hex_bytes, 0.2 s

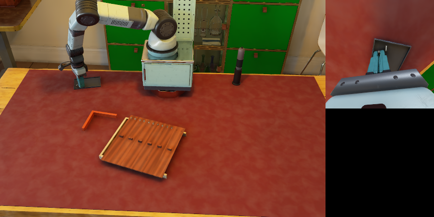R -459 1114 1542, 0 100 -1, -53 1 85, 6. Camera 1129, 0 64 77, 100 1 0

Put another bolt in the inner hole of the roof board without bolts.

7D97F77F1800800800FF8
